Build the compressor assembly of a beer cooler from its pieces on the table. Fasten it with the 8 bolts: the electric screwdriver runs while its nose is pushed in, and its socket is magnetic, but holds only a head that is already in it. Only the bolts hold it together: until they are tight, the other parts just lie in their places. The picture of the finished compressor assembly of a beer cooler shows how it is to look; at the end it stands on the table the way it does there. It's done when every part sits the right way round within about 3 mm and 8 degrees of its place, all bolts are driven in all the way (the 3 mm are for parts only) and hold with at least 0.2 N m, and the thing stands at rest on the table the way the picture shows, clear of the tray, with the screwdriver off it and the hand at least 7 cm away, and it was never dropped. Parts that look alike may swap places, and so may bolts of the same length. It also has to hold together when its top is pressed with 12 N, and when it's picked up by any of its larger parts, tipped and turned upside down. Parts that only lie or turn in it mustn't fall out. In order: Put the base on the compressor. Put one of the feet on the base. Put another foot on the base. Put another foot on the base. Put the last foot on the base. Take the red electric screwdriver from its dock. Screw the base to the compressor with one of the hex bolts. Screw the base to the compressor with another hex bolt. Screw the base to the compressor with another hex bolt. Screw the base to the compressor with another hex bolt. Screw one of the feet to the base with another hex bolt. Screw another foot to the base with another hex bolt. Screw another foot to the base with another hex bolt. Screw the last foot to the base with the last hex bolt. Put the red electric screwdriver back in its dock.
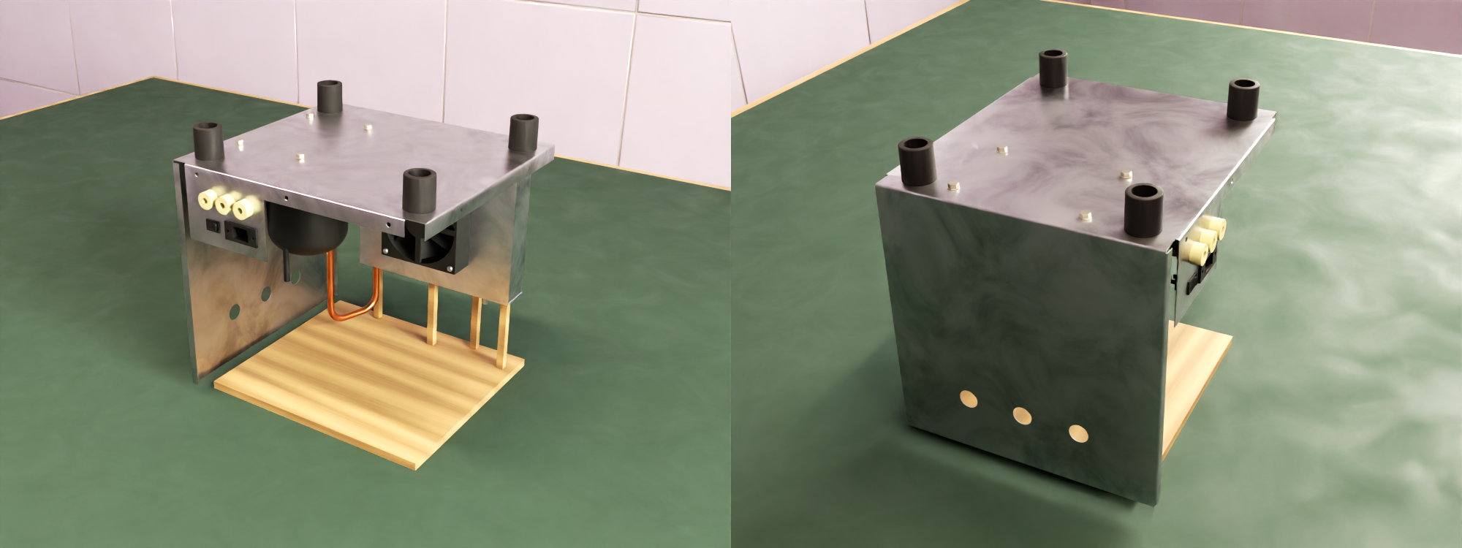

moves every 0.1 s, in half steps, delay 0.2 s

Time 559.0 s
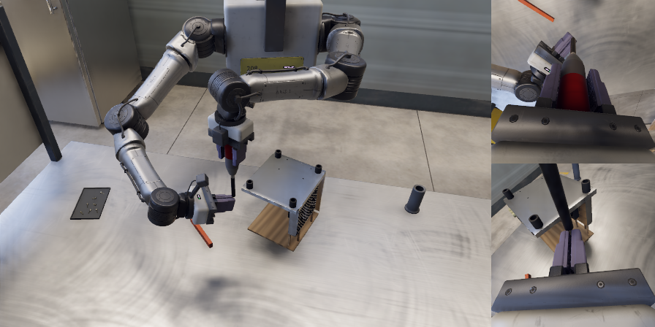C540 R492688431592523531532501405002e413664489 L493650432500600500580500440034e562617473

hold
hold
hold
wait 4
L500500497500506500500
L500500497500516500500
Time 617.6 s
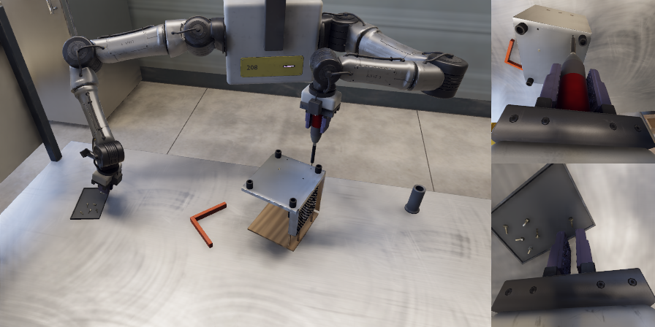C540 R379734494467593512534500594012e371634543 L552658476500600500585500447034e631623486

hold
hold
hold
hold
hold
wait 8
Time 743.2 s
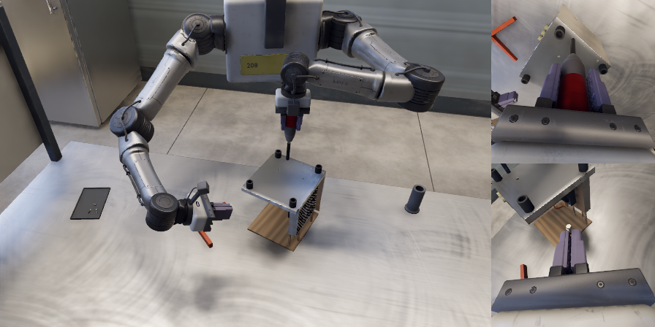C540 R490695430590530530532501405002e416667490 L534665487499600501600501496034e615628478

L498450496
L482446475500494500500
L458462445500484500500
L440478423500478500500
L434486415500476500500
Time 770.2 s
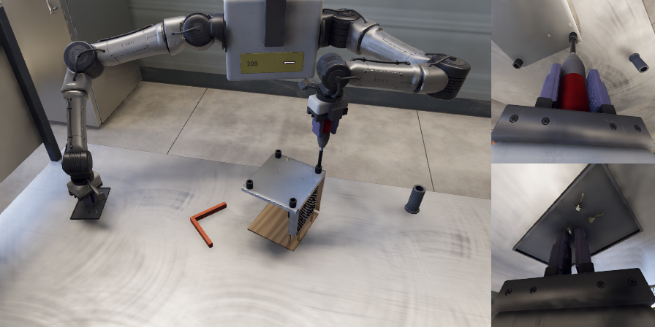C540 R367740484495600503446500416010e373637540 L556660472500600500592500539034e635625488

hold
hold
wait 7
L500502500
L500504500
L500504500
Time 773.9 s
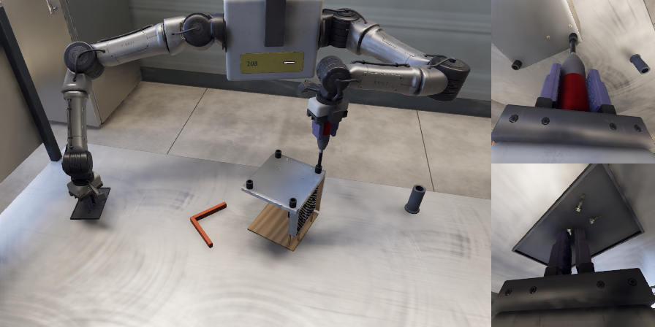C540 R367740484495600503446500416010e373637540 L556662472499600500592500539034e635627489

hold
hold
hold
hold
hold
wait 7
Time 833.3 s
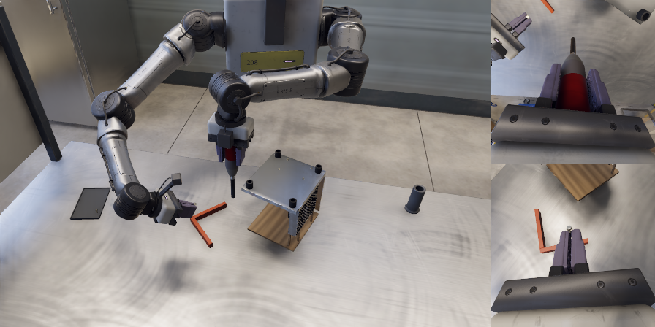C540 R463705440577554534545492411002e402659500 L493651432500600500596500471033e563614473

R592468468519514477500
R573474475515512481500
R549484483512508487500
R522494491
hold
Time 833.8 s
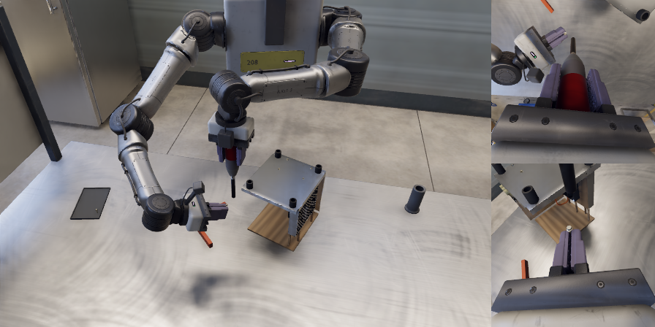C540 R488696431591529531533500405002e416666492 L494651432500600500596500471033e563614473

R500500500
hold
hold
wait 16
L500498500500492500500
L499498499500484500500
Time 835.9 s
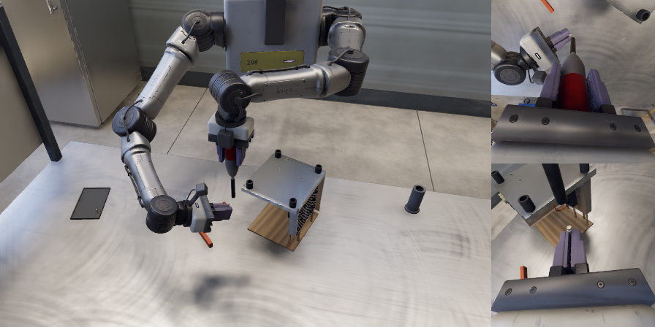C540 R490696431591527531532501405002e418667491 L493651432500600500596500471033e563614473

L499498499500476500500
L499496499500470500500e500494500
Re497494497 L500496500499466501500
L500498500499466501500e503494500
L501502499500466500500
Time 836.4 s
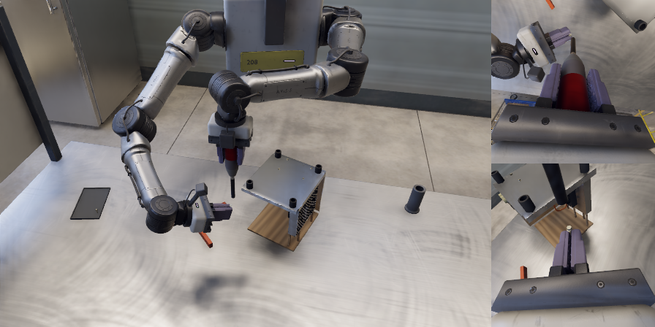C540 R490696431591527531532501405002e418666491 L493651432500600500599500487034e563613473

L500492500500466500500
L500498500500466500500
R500498500 L500498500500470500500
R507490504 L500498500500476500500
R513482504499500499500 L500498500500484500500
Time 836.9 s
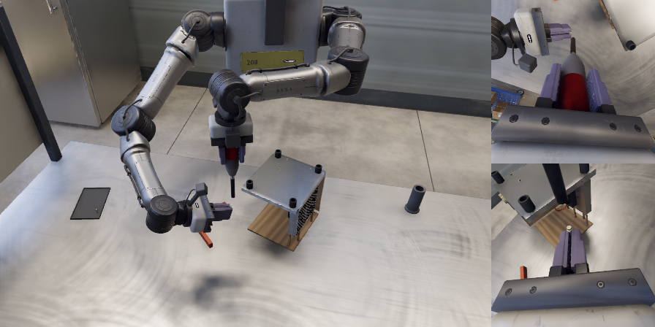C540 R490695430591527531532501405002e418666490 L493651432500600499598501518034e563613473

R510486504 L500496500500492500500
hold
R500500500
hold
hold
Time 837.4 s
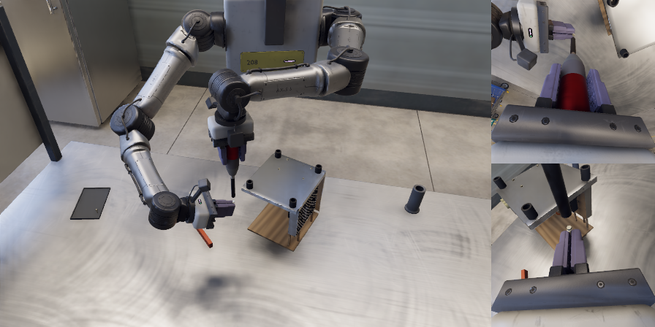C540 R492693431591527531532500405002e417666491 L493650432500600499595500531033e563613473

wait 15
R500498500
R499488499
R498478496
R498476496
R500480497
R500486500
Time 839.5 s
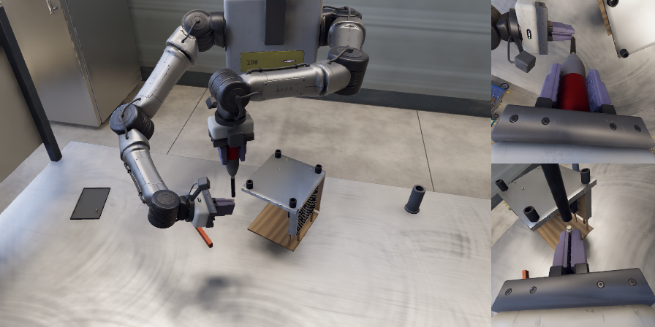C540 R492691431591527531532500405002e416665490 L493650432500600500595500531033e563613473

R501492501
hold
R500496500
R499496499
R497498497
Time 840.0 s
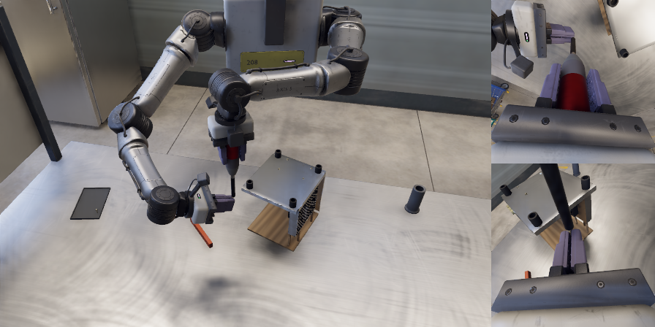C540 R492688431591527531532500405002e416664490 L493650432500600500595500531033e563613473

R498498496
R503498494
R504498498
R504498501
R502498504
R499498504
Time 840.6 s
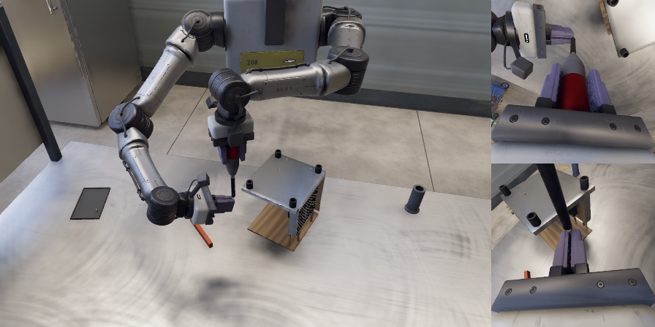C540 R492688430591527531532500405002e416664490 L493650432500600499595500531033e563613473

R497498503
R496498499
hold
R500498497
hold
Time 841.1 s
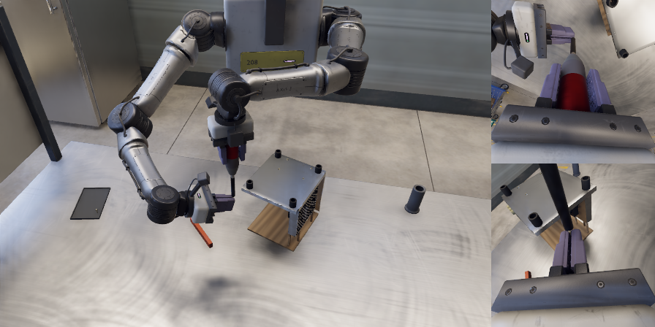C540 R492688431591527531532500405002e415664490 L493650432499600500595501531033e563613473

hold
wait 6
L500502500500504500500
L500502500500514500500
L500500500501520499500
hold
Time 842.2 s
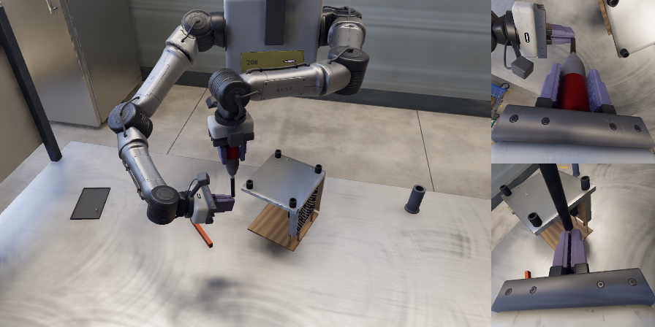C540 R492688431591527531532500405002e416664490 L493650432499600499595501531033e563613473

L500500500500504500500
hold
hold
hold
hold
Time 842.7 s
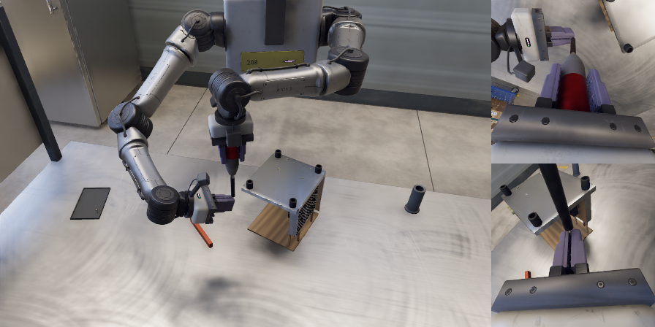C540 R492688431591527531532500405002e416664490 L493650432499600499598501521033e563613473

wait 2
L500500500501510499500
L500500500501520499500
L500500500500518500500
L500500500500508500500
hold
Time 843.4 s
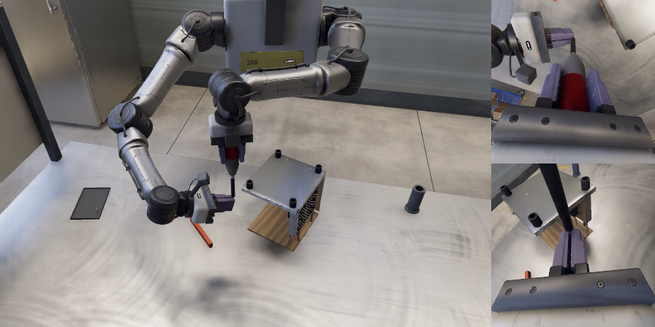C540 R492687431591527531532500405002e416664490 L493650432500600500599500513033e563613473

hold
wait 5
R501500499
R501502496
hold
R501500496
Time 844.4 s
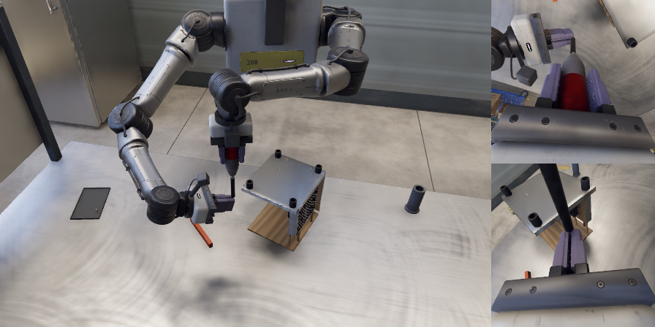C540 R492688431591526531532500405002e416664490 L493650432500600499599500511033e563613473

hold
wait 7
R500500500
R497498503
R497498503
R499498501500500500514
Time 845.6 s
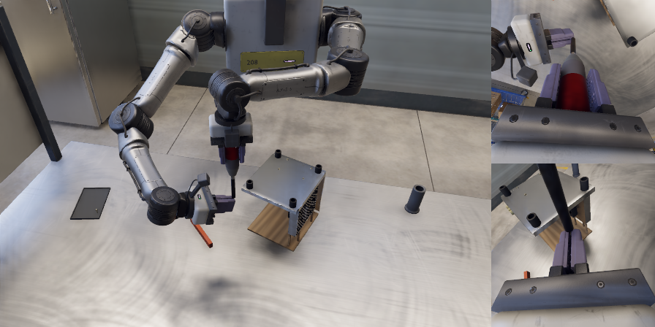C540 R492688430591526531532500405002e416664490 L493650432500600499599500511033e563613473

R503498500500500500508
hold
hold
R497500500
R493506499
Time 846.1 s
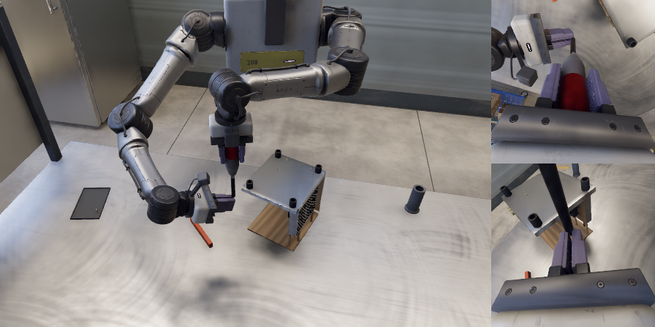C540 R492687431591527531532500405003e416664490 L493650432500600500599500511033e563613473

R487514496
R490512496
hold
R499500499
hold
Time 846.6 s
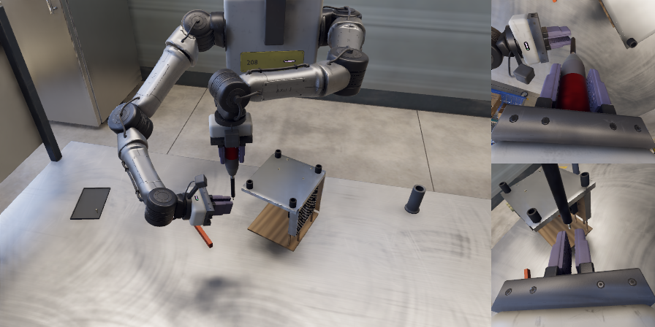C540 R490689430591527531532500405010e416664490 L493650432500600500599500511033e563613473

hold
R500500500
hold
hold
hold
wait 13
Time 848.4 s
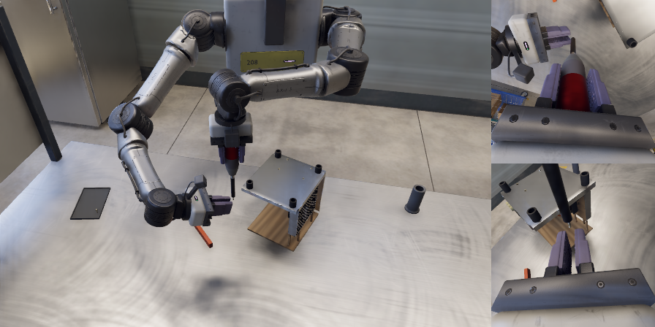C540 R490689430591527531532500405010e416664490 L493650432500600500599500511033e563613473

hold
hold
hold
hold
hold
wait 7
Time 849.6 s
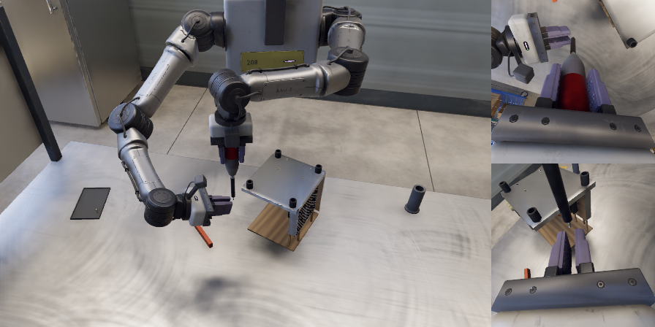C540 R490689430591527531532500405010e416664490 L493650432500600500599500511033e563613473

hold
hold
hold
hold
hold
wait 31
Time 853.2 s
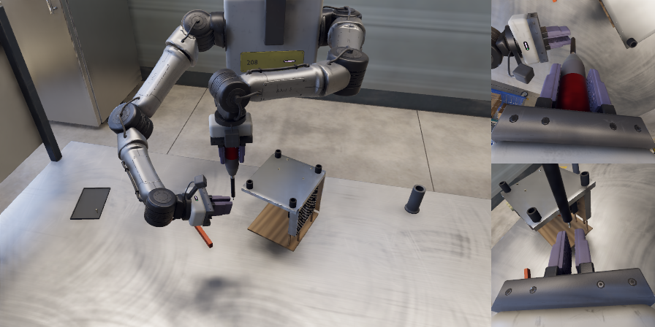C540 R490689430591527531532500405010e416664490 L493650432500600500599500511033e563613473

hold
hold
hold
hold
hold
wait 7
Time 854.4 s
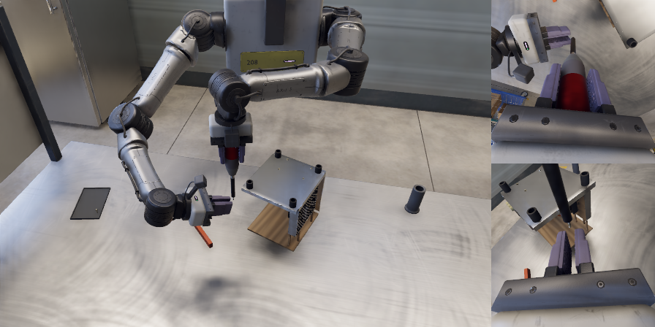C540 R490689430591527531532500405010e416664490 L493650432500600500599500511033e563613473

R494504500499498501500 L503496506
R479516499496494502500 L508488518
R462524506492488500500 L515484533e537488496
R450524516486478501500 L523488549
R442522525480472504500 L529496563
R437522527479470505500 L531498570
